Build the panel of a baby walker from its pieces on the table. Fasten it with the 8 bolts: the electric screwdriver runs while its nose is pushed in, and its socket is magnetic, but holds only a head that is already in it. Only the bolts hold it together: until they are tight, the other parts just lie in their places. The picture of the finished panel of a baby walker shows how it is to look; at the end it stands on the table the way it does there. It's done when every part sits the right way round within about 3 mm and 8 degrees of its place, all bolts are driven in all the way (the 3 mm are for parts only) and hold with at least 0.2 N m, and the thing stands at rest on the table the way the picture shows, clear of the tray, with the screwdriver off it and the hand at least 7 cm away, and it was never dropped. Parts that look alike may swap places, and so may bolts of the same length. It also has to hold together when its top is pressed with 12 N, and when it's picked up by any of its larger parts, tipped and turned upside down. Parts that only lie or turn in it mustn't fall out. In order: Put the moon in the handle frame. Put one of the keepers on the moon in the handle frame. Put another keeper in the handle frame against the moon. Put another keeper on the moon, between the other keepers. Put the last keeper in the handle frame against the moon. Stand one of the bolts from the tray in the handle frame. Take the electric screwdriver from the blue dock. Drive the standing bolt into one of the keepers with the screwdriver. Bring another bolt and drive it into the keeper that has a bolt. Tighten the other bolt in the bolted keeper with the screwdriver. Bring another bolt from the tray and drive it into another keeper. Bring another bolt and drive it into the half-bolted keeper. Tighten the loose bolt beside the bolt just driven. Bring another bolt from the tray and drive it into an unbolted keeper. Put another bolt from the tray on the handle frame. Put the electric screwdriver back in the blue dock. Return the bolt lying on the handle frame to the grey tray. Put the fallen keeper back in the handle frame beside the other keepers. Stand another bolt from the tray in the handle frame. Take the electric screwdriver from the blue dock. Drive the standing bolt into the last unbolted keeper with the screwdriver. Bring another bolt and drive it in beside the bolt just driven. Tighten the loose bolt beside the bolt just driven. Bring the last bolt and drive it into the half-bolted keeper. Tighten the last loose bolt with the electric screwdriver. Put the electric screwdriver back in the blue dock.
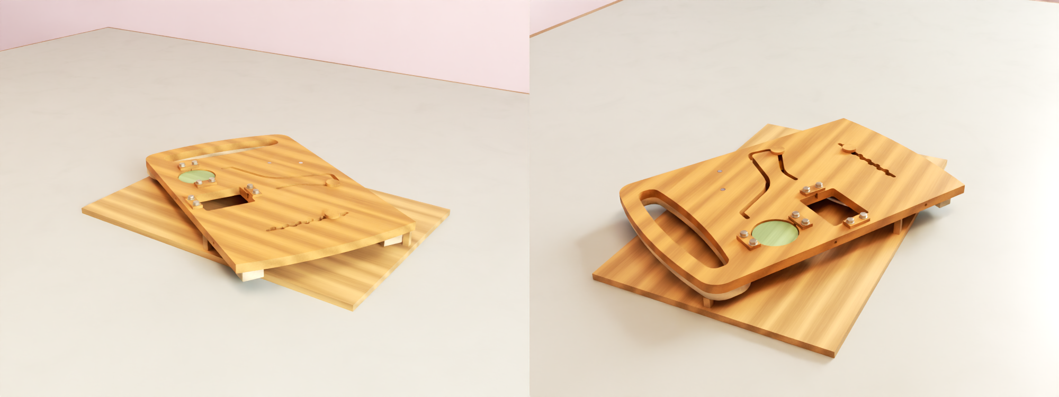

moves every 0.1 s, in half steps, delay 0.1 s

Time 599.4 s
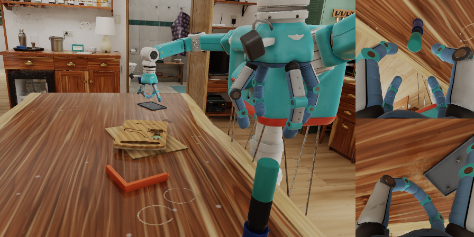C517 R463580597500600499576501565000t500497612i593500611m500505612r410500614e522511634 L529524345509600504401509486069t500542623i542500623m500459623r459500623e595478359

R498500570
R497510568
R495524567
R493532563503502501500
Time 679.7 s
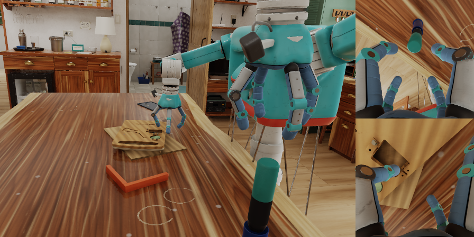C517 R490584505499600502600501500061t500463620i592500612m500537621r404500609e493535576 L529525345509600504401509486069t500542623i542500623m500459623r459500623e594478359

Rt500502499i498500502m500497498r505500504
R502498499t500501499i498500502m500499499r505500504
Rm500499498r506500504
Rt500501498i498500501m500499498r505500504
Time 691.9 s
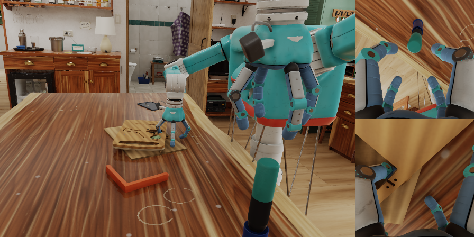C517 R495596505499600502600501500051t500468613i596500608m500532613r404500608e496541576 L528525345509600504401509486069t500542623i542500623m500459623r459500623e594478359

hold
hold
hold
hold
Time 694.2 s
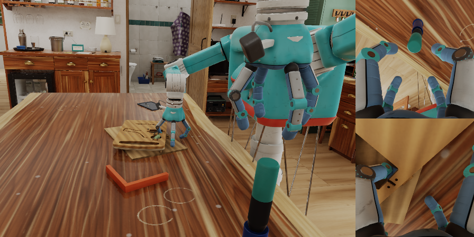C517 R495596505499600502600501500051t500468613i596500608m500532613r404500608e496541576 L528525345509600504401509486069t500542623i542500623m500459623r459500623e594478359

hold
hold
hold
hold
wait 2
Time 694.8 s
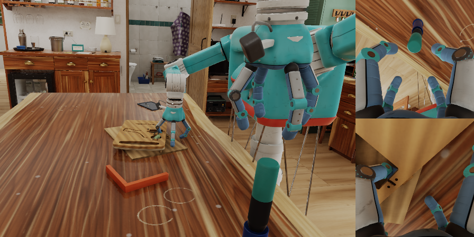C517 R495596505499600502600501500051t500468613i596500608m500532613r404500608e496541576 L528525345509600504401509486069t500542623i542500623m500459623r459500623e594478359

hold
hold
hold
hold
hold
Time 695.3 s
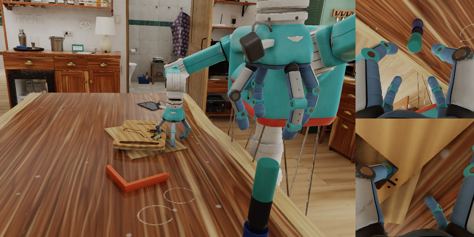C517 R495596505499600502600501500051t500468613i596500608m500532613r404500608e496541576 L528525345509600504401509486069t500542623i542500623m500459623r459500623e594478359

hold
hold
hold
hold
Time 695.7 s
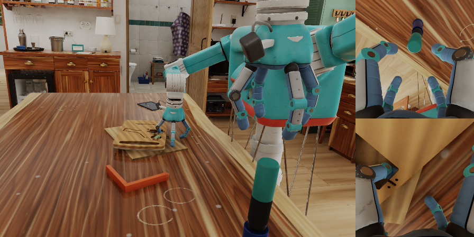C517 R495596505499600502600501500051t500468613i596500608m500532613r404500608e496541576 L528525345509600504401509486069t500542623i542500623m500459623r459500623e594478359

hold
hold
hold
hold
hold
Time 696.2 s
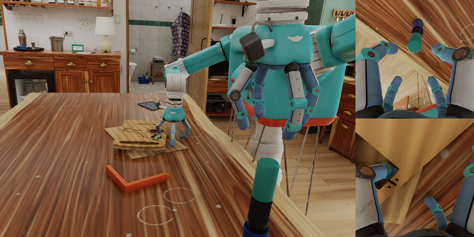C517 R495596505499600502600501500051t500468613i596500608m500532613r404500608e496541576 L528525345509600504401509486069t500542623i542500623m500459623r459500623e594478359

hold
hold
hold
hold
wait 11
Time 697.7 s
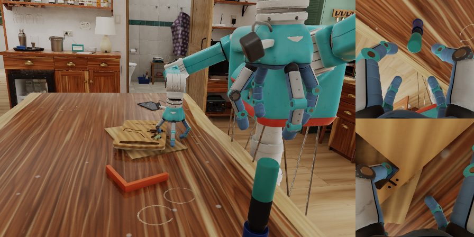C517 R495596505499600502600501500051t500468613i596500608m500532613r404500608e496541576 L528525345509600504401509486069t500542623i542500623m500459623r459500623e594478359

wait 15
R500496500
R498494501
R494494500
R492496501
R492496501
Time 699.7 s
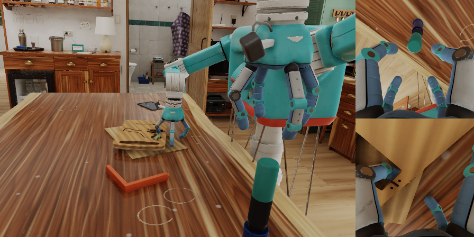C517 R494596505499600502600501500051t500468613i596500608m500532613r404500608e496541576 L528525345509600504401509486069t500542623i542500623m500459623r459500623e594478359

R490494501
R489494499
R494496500
R497496499
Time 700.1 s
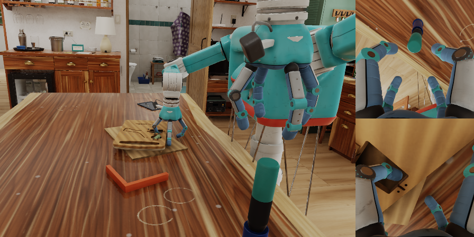C517 R491596505499600502600501500051t500468613i596500608m500532613r404500608e496540576 L528525345509600504401509486069t500542623i542500623m500459623r459500623e594478359

R498496501
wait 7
R500496500
R500494500
R500490500
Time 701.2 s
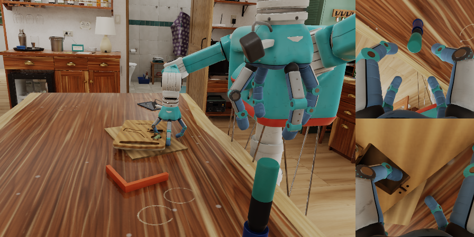C517 R491595505499600502600501500051t500468613i596500608m500532613r404500608e496540576 L528525345509600504401509486069t500542623i542500623m500459623r459500623e594478359

R503488501
R503486501
R500486500
R500488500
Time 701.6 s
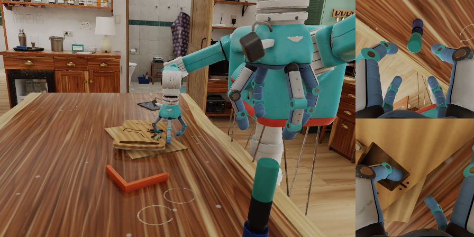C517 R491593505499600502600501500051t500468613i596500608m500532613r404500608e495539576 L529525345509600504401509486069t500542623i542500623m500459623r459500623e594478359

R500488500
R500486500
R500486500
R500486500
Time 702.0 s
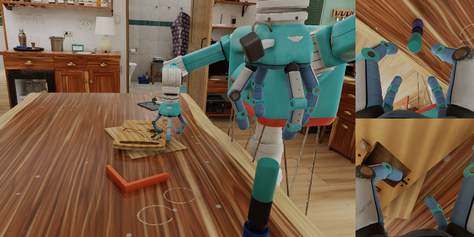C517 R491591505499600502600501500051t500468613i596500608m500532613r404500608e495538576 L528525345509600504401509486069t500542623i542500623m500459623r459500623e594478359

R502486499
R502486499
R503486501
R503486501
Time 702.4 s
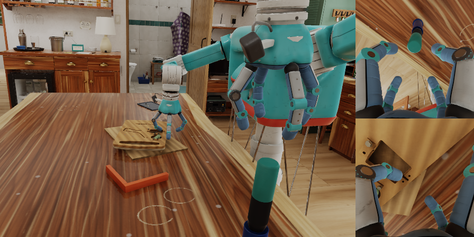C517 R491589505499600502600501500051t500468613i596500608m500532613r404500608e494537576 L528525345509600504401509486069t500542623i542500623m500459623r459500623e594478359

R502486499
R500486500
R501486502
R503486501
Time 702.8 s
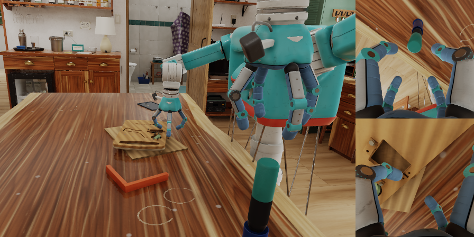C517 R491587505499600502600501500051t500468613i596500608m500532613r404500608e494536576 L528525345509600504401509486069t500542623i542500623m500459623r459500623e594478359

R502488499
R502490499
R500492500
R500494500
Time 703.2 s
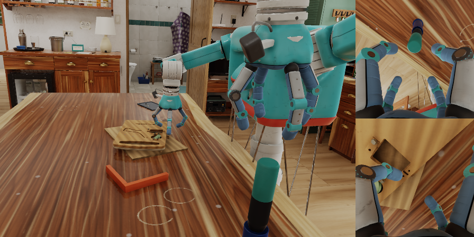C517 R491585505499600502600501500051t500468613i596500608m500532613r404500608e494535576 L528525345509600504401509486069t500542623i542500623m500459623r459500623e594478359

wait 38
Rt500499501m500502502
R506496500t500495505m500505505
R515494501t500496504m500502501
R524496503t500493507m500508508
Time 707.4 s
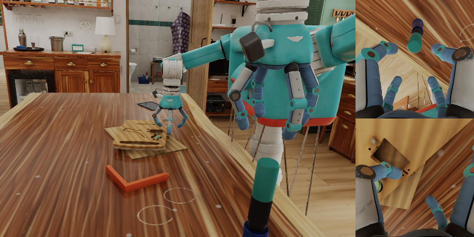C517 R492585505499600502600501500057t500465616i596500608m500536616r404500608e494535576 L528525345509600504401509486069t500542623i542500623m500459623r459500623e594478359

R530496503t500494505m500506505
R536496501t500496504m500508506
R540496499t500495501m500504501
R540496501t500495501m500505501
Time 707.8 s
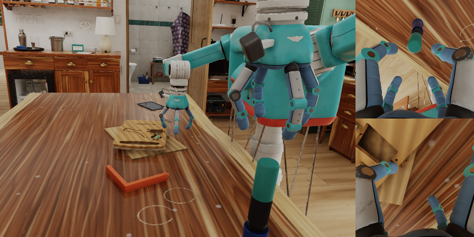C517 R499585505499600502600501500072t500458622i596500608m500543622r404500608e494536576 L528525345509600504401509486069t500542623i542500623m500459623r459500623e594478359

R539494502t500493501m500506501
R534494501t500486501m500513501
R530496501t500488501m500509501e497496497
R523496501t500494500m500506500
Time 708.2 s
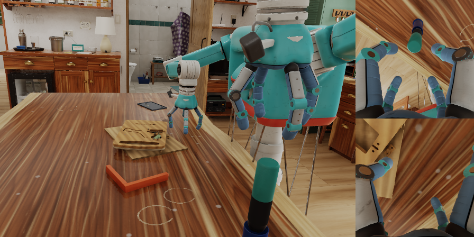C517 R507584505499600502600501500097t500444624i596500608m500554624r404500608e494538575 L529525345509600504401509486069t500542623i542500623m500459623r459500623e594478359

R515496501t500491499m500510499
R508496499t500486500m500517499
R504496499t500488500
hold
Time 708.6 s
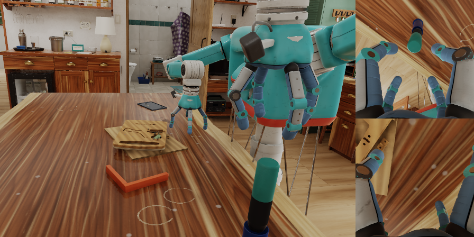C517 R509584505499600502600501500126t500431624i596500608m500570623r404500608e494538575 L528525345509600504401509486069t500542623i542500623m500459623r459500623e594479359

Rt500497500m500503500
hold
hold
hold
hold
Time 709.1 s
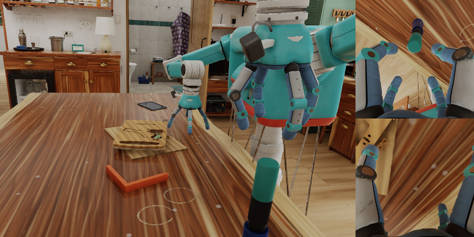C517 R509584505499600502600501500126t500427624i596500608m500573623r404500608e494537574 L529525345509600504401509486069t500542623i542500623m500459623r459500623e594479359

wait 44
R503500501
R503502501
R502504499
R500506500
R500508500
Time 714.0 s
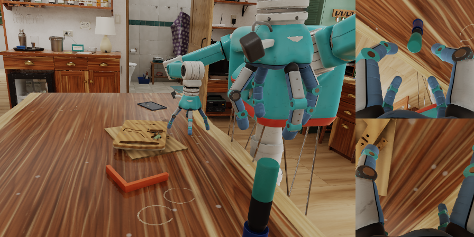C517 R509585505499600502600501500126t500427624i596500608m500573623r404500608e495538575 L529525345509600504401509486069t500542623i542500623m500459623r459500623e594479359

R500508500
R500508500
R503508501
R502506499
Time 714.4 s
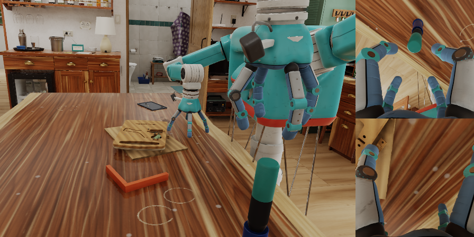C517 R509587505499600502600501500126t500427624i596500608m500573623r404500608e495539575 L529525345509600504401509486069t500542623i542500623m500459623r459500623e594479359

R502506499
R500506500
R500506500
R500506500
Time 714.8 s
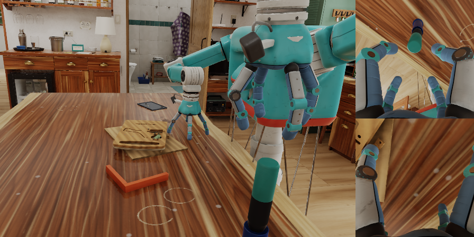C517 R509590505499600502600501500126t500427624i596500608m500573623r404500608e496540575 L529525345509600504401509486069t500542623i542500623m500459623r459500623e594479359

R500504500
R500502500
R501500502
hold
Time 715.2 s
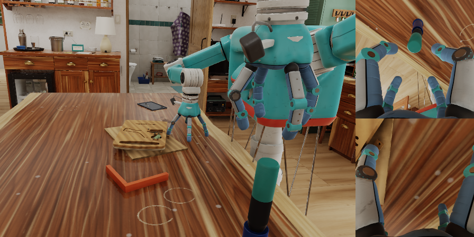C517 R509591505499600502600501500126t500427624i596500608m500573623r404500608e496541575 L529525345509600504401509486069t500542623i542500623m500459623r459500623e594479359

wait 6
R500498500
hold
R502498499
R502500499
hold
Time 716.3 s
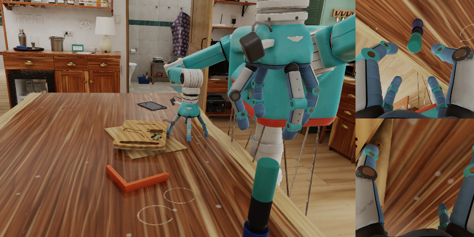C517 R509592505499600502600501500126t500427624i596500608m500573623r404500608e496541575 L528525345509600504401509486069t500542623i542500623m500459623r459500623e594479359

R500500500
hold
R502500499
hold
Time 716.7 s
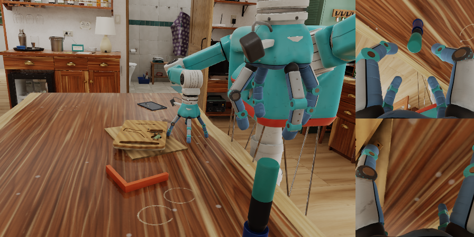C517 R509592505499600502600501500126t500427624i596500608m500573623r404500608e496541575 L528525345509600504401509486069t500542623i542500623m500459623r459500623e594479359

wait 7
R500498500
hold
hold
hold
hold
Rt500500499
hold
hold
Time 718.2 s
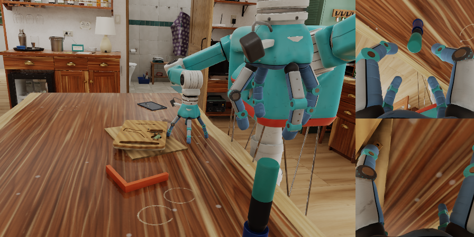C517 R509593505499600502600501500126t500428623i596500608m500573623r404500608e496542575 L529525345509600504401509486069t500542623i542500623m500459623r459500623e594479359

hold
hold
hold
hold
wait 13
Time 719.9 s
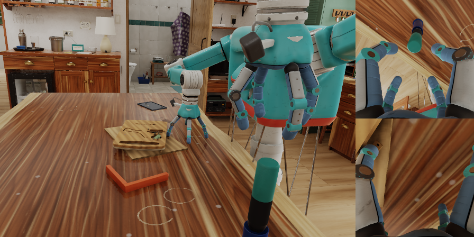C517 R509593505499600502600501500126t500427623i596500608m500573623r404500608e496542575 L529525345509600504401509486069t500542623i542500623m500459623r459500623e594479359

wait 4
R503498501
hold
Rt500500501
hold
hold
hold
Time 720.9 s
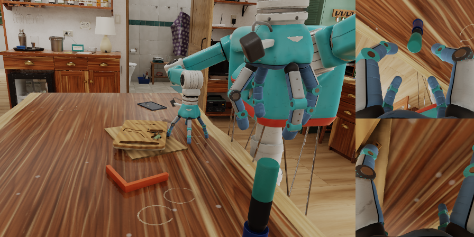C517 R509593505499600502600501500126t500427623i596500608m500573623r404500608e496542575 L529525345509600504401509486069t500542623i542500623m500459623r459500623e594479359

hold
R500498500
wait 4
Rt500500499
hold
hold
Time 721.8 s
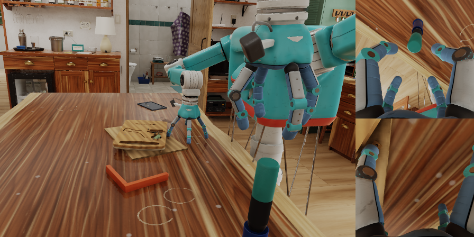C517 R509593505499600502600501500126t500427623i596500608m500573623r404500608e496542575 L529525345509600504401509486069t500542623i542500623m500459623r459500623e594479359

hold
R502498499
hold
Rt500500501
R500498500
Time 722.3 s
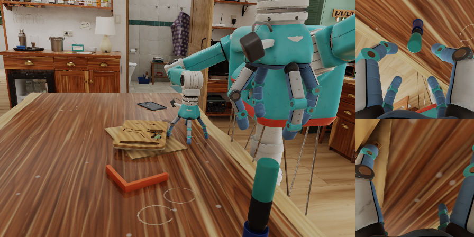C517 R509593505499600502600501500126t500427622i596500608m500573623r404500608e496542575 L529525345509600504401509486069t500542623i542500623m500459623r459500623e594479359

hold
hold
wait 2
R503498501
R501500502
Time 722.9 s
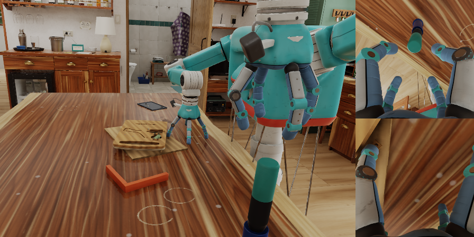C517 R509593505499600502600501500126t500427623i596500608m500573623r404500608e496542575 L529525345509600504401509486069t500542623i542500623m500459623r459500623e594479359

hold
hold
hold
hold
hold
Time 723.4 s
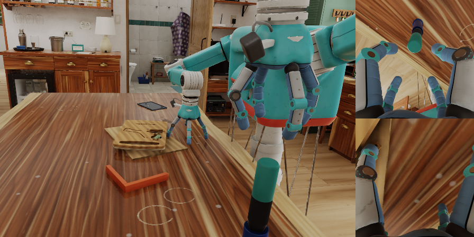C517 R509594505499600502600501500126t500427623i596500608m500573623r404500608e497542575 L529525345509600504401509486069t500542623i542500623m500459623r459500623e594479359

hold
hold
hold
R502498499
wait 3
Rt500501500
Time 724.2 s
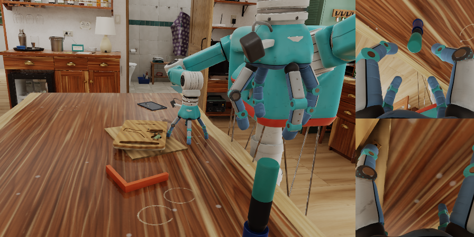C517 R509594505499600502600501500126t500427623i596500608m500573623r404500608e497542575 L529525345509600504401509486069t500542623i542500623m500459623r459500623e594479359

hold
hold
hold
hold
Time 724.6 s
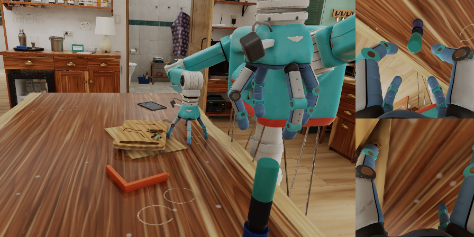C517 R509594505499600502600501500126t500427623i596500608m500573623r404500608e497542575 L529525345509600504401509486069t500542623i542500623m500459623r459500623e594479359

hold
hold
hold
hold
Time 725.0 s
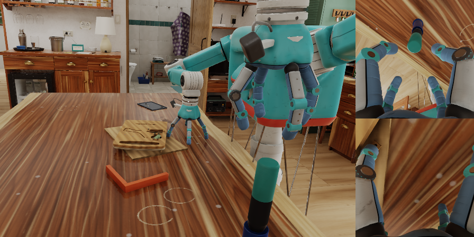C517 R509594505499600502600501500126t500427623i596500608m500573623r404500608e497542575 L529525345509600504401509486069t500542623i542500623m500459623r459500623e594479359

hold
hold
hold
hold
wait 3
